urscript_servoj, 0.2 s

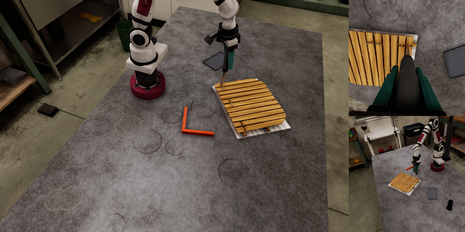R joints -17 12 122 -4 40 -33, 342 119 165, 17 12 -98, -58 82 0, 35. Camera 403 -648 745, -23 56 -79, 93 38 0
servoj([-0.2945, 0.2153, 2.1301, -0.0737, 0.6973, -0.5836])
rq_move(145)

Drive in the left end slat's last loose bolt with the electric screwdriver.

servoj([-0.2953, 0.2227, 2.1313, -0.0765, 0.6922, -0.5796])
rq_move(177)
